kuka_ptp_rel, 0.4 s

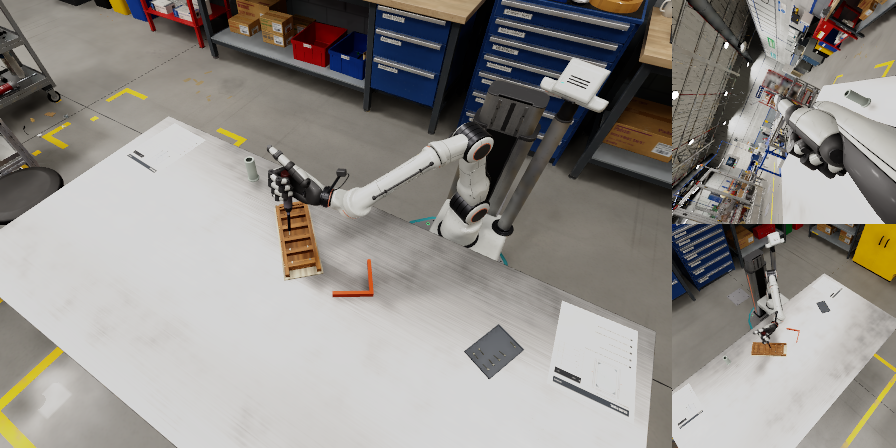R joints 34 11 97 -132 53 -151, 603 -543 1068, 79 -58 19, -58 -81 -9, 0, tips 92 136 113, 31 53 87, 8 50 79, -17 52 69, -40 57 89. Torso joints 179. Base. Camera 1151 50 1847, -54 -32 -78, -51 86 0

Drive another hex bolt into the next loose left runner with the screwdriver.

PTP_REL {A1 0.69, A2 2.40, A3 -0.51, A4 -5.45, A5 -3.77, A6 -1.63}
